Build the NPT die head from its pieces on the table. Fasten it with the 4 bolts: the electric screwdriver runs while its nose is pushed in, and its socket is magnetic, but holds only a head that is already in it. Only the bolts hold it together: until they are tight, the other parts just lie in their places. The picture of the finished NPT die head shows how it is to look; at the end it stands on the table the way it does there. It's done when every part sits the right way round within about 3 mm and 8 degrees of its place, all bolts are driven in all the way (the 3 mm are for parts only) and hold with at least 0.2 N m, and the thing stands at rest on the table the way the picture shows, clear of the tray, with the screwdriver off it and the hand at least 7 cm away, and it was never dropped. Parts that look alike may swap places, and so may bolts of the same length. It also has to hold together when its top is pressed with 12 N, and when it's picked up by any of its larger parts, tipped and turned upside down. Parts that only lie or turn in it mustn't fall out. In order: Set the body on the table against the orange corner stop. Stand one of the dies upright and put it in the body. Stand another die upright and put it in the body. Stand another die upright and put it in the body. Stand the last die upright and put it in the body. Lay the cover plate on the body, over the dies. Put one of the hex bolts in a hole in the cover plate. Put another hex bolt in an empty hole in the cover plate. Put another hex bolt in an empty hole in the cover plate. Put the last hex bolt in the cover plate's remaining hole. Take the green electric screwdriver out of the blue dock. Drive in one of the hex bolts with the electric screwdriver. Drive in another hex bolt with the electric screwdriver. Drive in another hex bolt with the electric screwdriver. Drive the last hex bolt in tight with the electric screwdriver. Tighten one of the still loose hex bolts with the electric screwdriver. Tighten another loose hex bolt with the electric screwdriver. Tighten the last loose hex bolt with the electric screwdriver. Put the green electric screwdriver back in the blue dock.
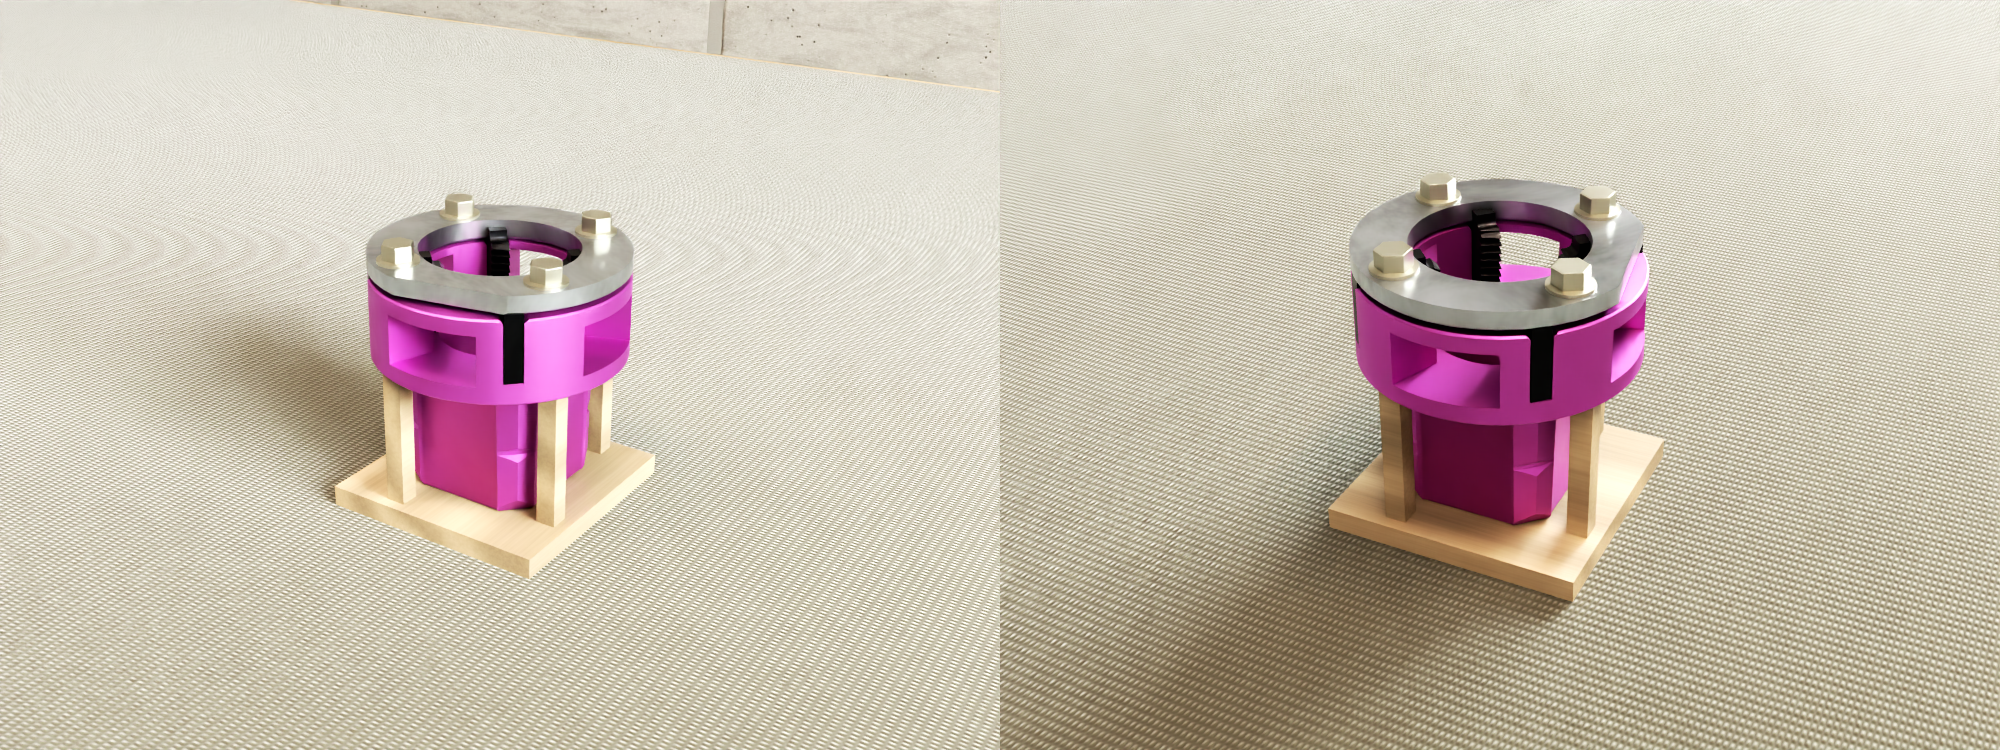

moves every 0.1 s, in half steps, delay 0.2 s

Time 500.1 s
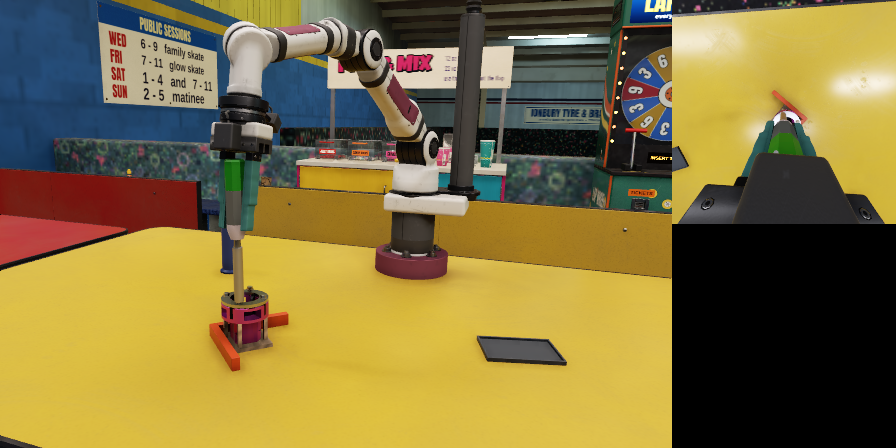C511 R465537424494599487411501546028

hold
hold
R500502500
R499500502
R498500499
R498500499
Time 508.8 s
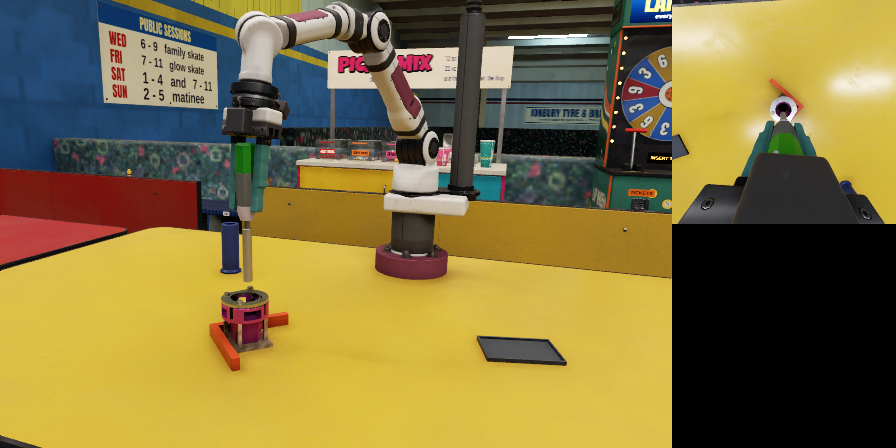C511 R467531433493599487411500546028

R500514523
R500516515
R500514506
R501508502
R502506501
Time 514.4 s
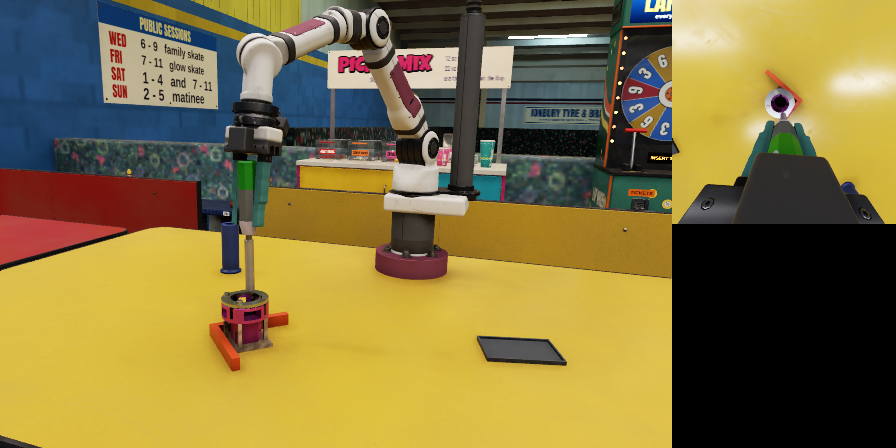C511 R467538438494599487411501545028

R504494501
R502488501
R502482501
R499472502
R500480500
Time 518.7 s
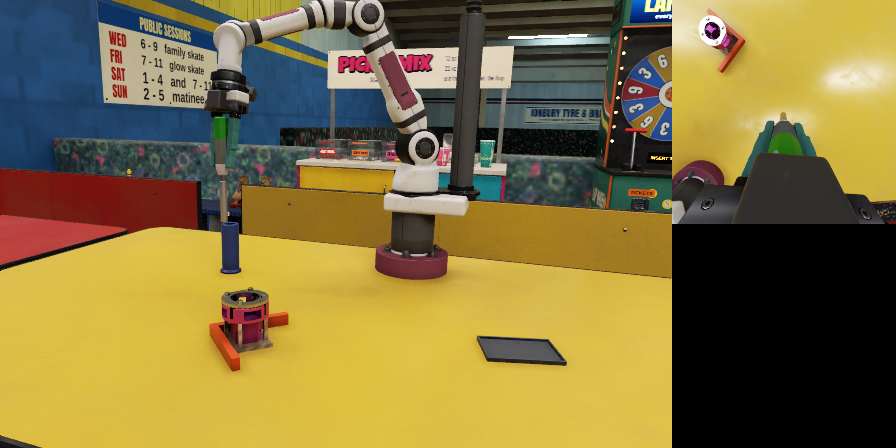C511 R443522503493599486411500546028

R495504584
R498520558
R500534529
R499544510
R499548504
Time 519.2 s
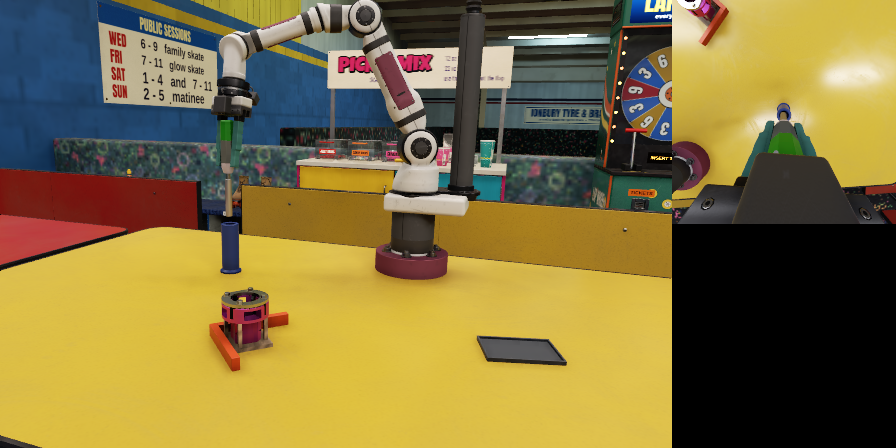C511 R441524523493599487411500546028

R502556501
R502566501
R500568500
R500562500
R500548500
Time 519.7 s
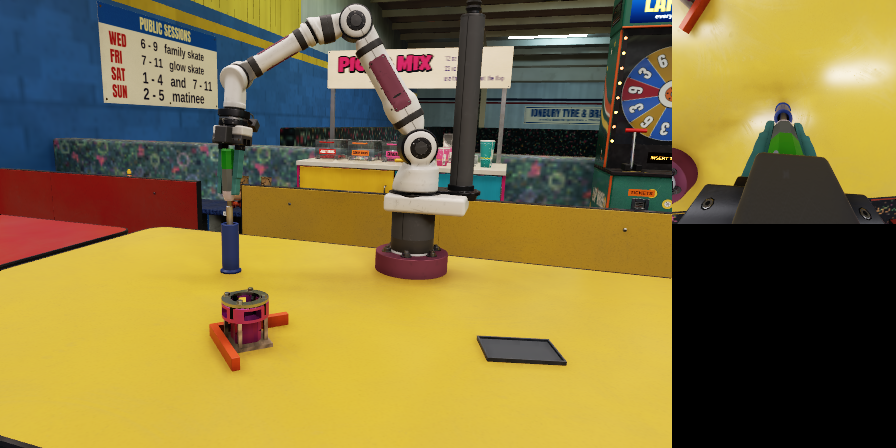C511 R441541524493599487411500546028

R500532500
R500516500
hold
hold
hold
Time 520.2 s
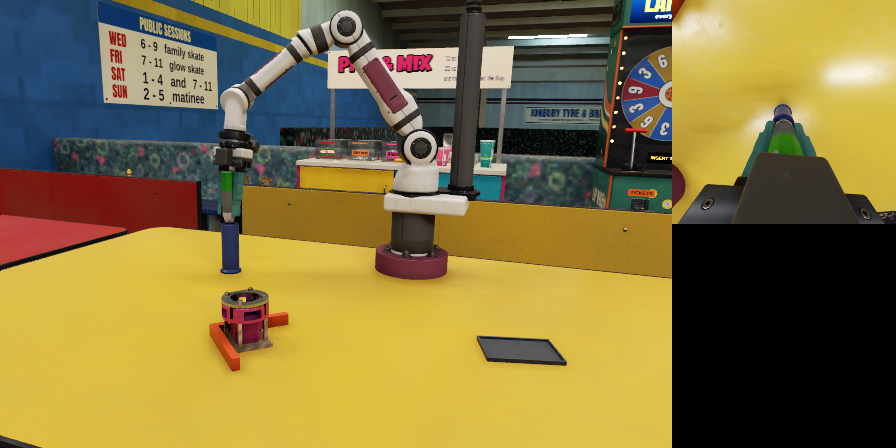C511 R441551524493599487411499546028

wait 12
R500502500
R501506498
R501510498
R500510500
R501508502
R501508502
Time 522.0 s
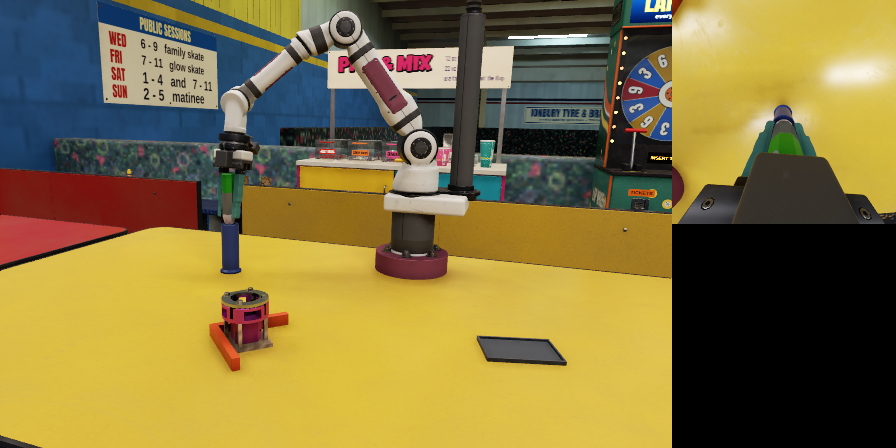C511 R441552524493599487411499546028

R500504500
hold
hold
hold
hold
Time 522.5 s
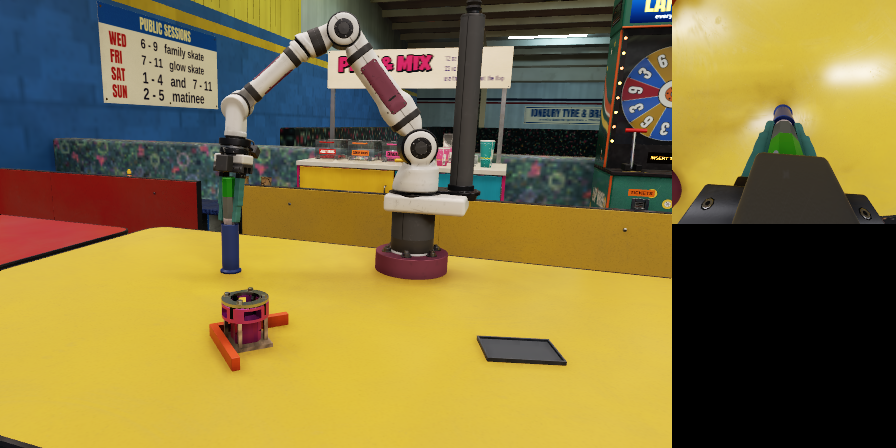C511 R441554524493599488411499546028

R500498500498500499516
R501500498
hold
R500500500
hold
R500488500
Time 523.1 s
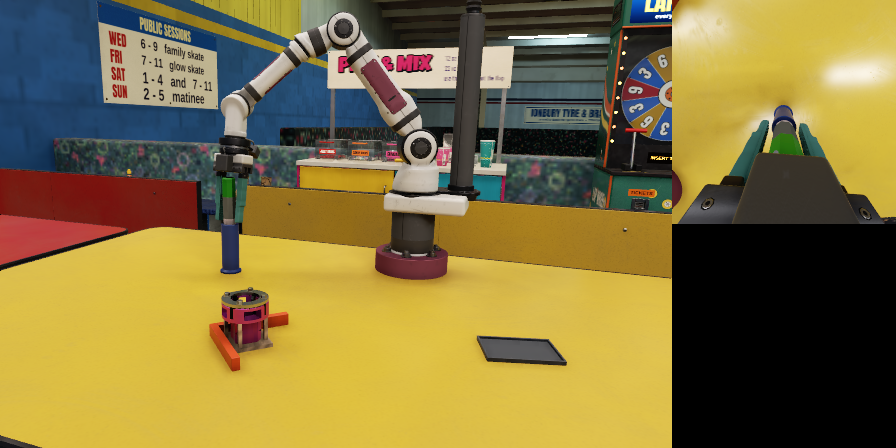C511 R441554524493599487411500546044

R500468500
R498444499
R500424500
R500414500500500500500
R500414500
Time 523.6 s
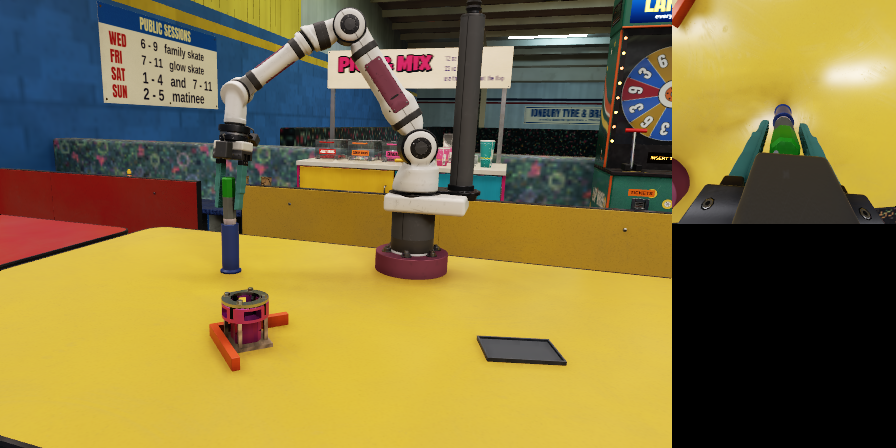C511 R441545524493599487411500546044

R500428500
R500450500
R500472500
R500490500
hold
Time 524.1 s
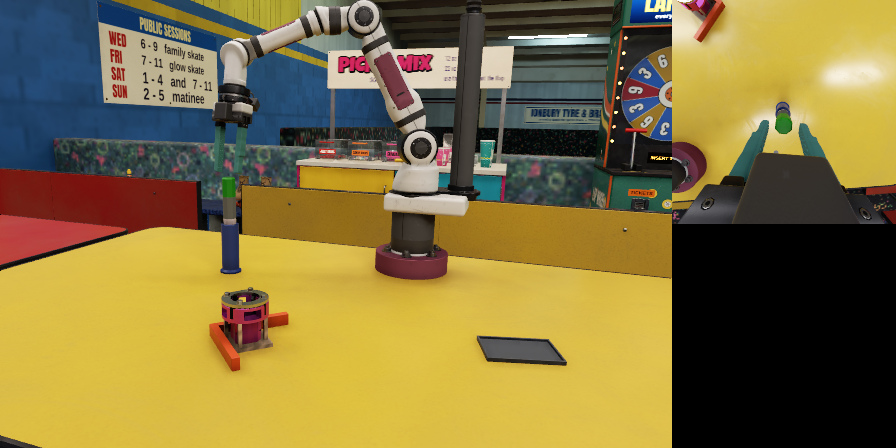C511 R441526524493599487411499546044

hold
hold
hold
hold
hold
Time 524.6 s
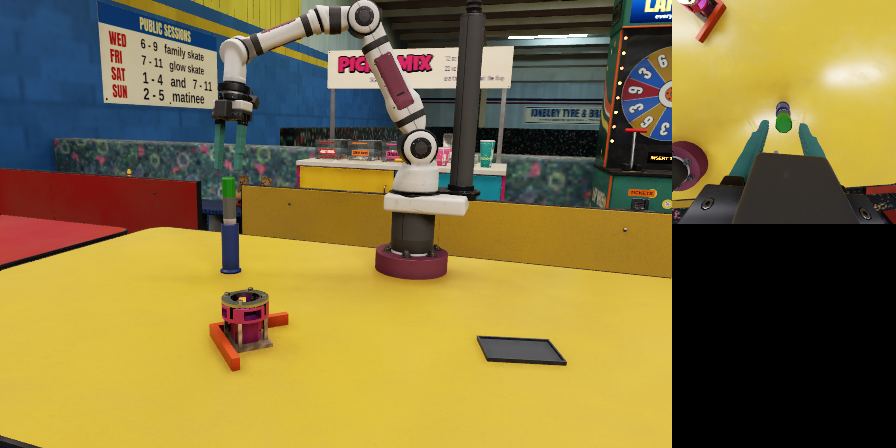C511 R441525524493599487411500546044

hold
hold
hold
hold
hold
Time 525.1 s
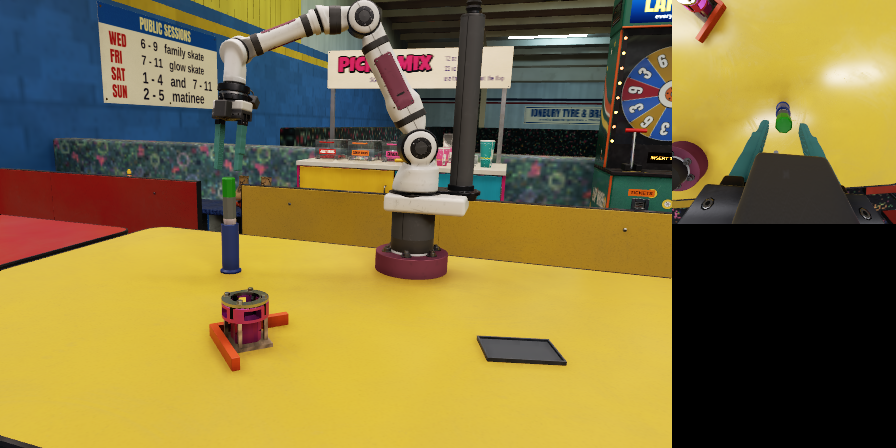C511 R441525524493599487411500546044

done
